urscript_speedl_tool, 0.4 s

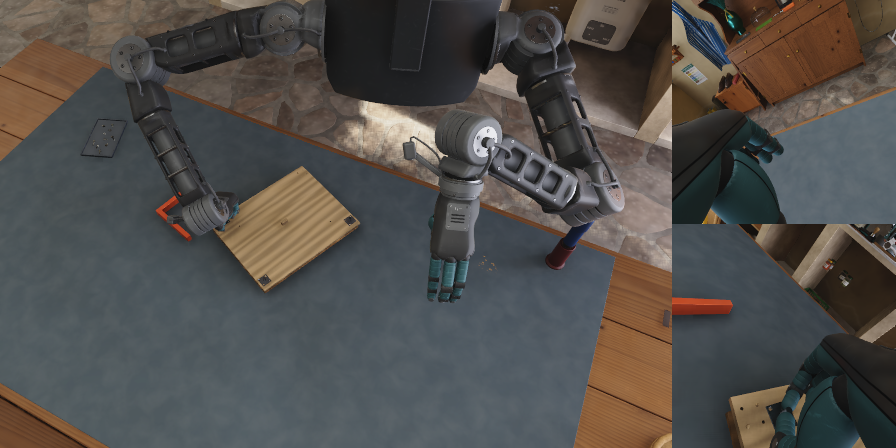R -288 1120 730, 1 100 1, 11 -1 99, 0, tips 17 38 106, 19 56 107, 6 45 65, -10 42 57. L 165 756 411, 0 100 0, 11 0 99, 96, tips 15 12 123, 21 -106 124, 4 -106 125, -13 -107 122. Base. Camera 1172, 0 84 54, 100 0 0

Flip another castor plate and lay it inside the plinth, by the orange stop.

speedl(in_tool([0.000, 0.000, 0.000, 0.00, 0.00, 0.00]), a=5) # right
rq_move(255) # right
set_thumb([0.000, 0.000, 0.002]) # right
set_index([0.000, 0.000, 0.000]) # right
set_middle([0.000, 0.000, 0.000]) # right
set_ring([0.000, 0.000, 0.000]) # right
speedl(in_tool([0.000, 0.000, 0.000, 0.00, 0.00, 0.00]), a=5) # left
rq_move(0) # left
set_thumb([0.000, 0.000, 0.000]) # left
set_index([0.000, 0.000, 0.000]) # left
set_middle([0.000, 0.000, 0.000]) # left
set_ring([0.000, 0.000, 0.000]) # left
set_base([0.000, 0.000, 0.000])
